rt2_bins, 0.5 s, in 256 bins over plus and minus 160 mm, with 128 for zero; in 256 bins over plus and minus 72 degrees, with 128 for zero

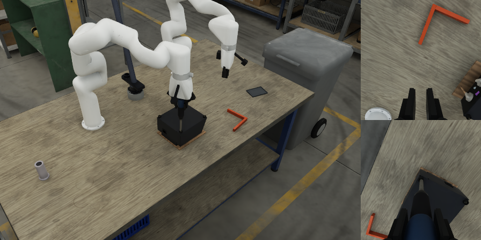R 521 -84 289, 1 1 -100, -86 -51 -1, 34. L 440 308 259, 2 -1 -100, 49 -87 1, 14. Camera 1377 -847 1172, -57 50 -65, 66 75 1

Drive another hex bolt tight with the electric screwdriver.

0 86 170 140 128 128 144 255 128 128 128 128 128 128 215
